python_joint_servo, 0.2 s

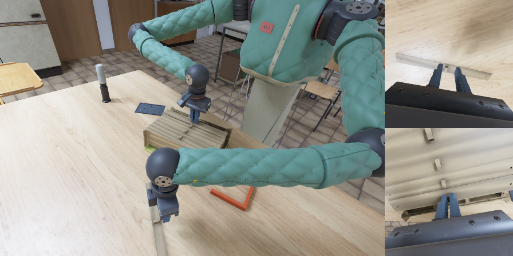R joints 67 38 -87 122 -107 92 68, 566 -55 121, -9 -2 -100, 28 -96 -1, 7. L joints 66 30 -77 77 69 -86 18, 904 157 62, 0 0 -100, 45 89 0, 30. Torso joints 730. Base. Camera 1088 380 621, -59 -50 -63, -70 71 9
right.servo_j([1.163, 0.658, -1.511, 2.133, -1.874, 1.605, 1.179])
right.gripper.move(0.007)
left.servo_j([1.146, 0.526, -1.336, 1.342, 1.204, -1.494, 0.313])
left.gripper.move(0.030)
torso.move(0.730)
base.move(0.000, 0.000, 0.000)

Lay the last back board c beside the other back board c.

right.servo_j([1.163, 0.655, -1.510, 2.118, -1.848, 1.615, 1.168])
right.gripper.move(0.000)
left.servo_j([1.146, 0.527, -1.336, 1.343, 1.204, -1.494, 0.314])
